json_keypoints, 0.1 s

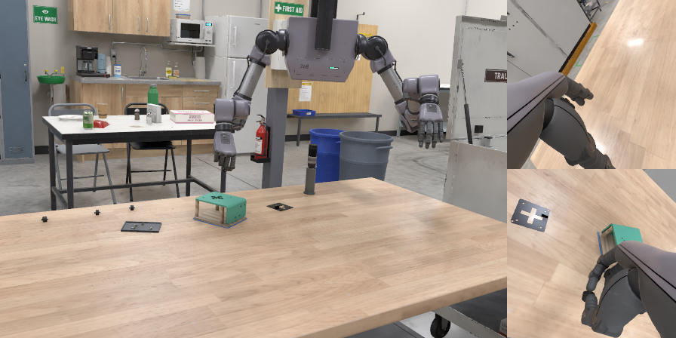R 413 -358 122, -25 -15 -96, 90 32 -29, 0, tips 15 35 108, 21 54 110, 5 44 68, -12 41 61, -27 38 55. L 447 341 271, 0 0 -100, -98 17 0, 96, tips 15 12 123, 26 -105 124, 5 -106 125, -16 -106 122, -40 -102 103. Base. Camera 2243 -265 560, -97 1 -23, -1 100 6
{"right": {"points": [443.6, -340.0, 236.3, 404.0, -361.4, 124.6, 422.0, -354.9, 118.8], "thumb": [15.3, 35.0, 108.2], "index": [21.5, 54.1, 109.8], "middle": [5.0, 43.8, 68.5], "ring": [-11.5, 41.2, 61.0], "little": [-27.3, 38.4, 55.4]}, "left": {"points": [446.6, 341.0, 390.7, 389.5, 350.8, 270.7, 503.7, 330.5, 270.8], "thumb": [15.0, 12.0, 123.1], "index": [25.9, -105.4, 124.4], "middle": [5.0, -106.2, 125.3], "ring": [-16.1, -106.3, 121.7], "little": [-39.7, -102.0, 103.2]}, "base": [0.0, 0.0, 0.000]}

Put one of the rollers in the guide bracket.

{"right": {"points": [444.2, -340.0, 236.7, 404.7, -361.1, 124.9, 423.0, -354.5, 119.1], "thumb": [16.2, 38.4, 106.8], "index": [21.5, 50.9, 108.4], "middle": [5.0, 43.8, 68.7], "ring": [-11.4, 41.3, 61.5], "little": [-27.1, 38.5, 55.3]}, "left": {"points": [447.4, 341.0, 391.0, 390.2, 351.1, 271.0, 504.4, 330.9, 270.9]}, "base": [1.7, -59.3, 0.111]}
